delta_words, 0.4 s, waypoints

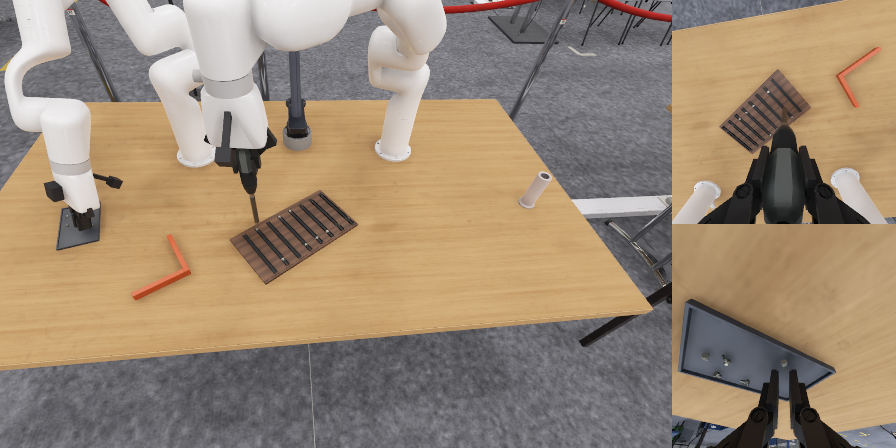R -620 715 583, -19 94 -27, 82 0 -57, 11. L -151 439 520, 1 100 0, -100 1 3, 30. Camera 1514, 4 77 64, 100 -6 0

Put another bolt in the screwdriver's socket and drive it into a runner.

R down 9 near 1 cw 1 L up 1 close 30
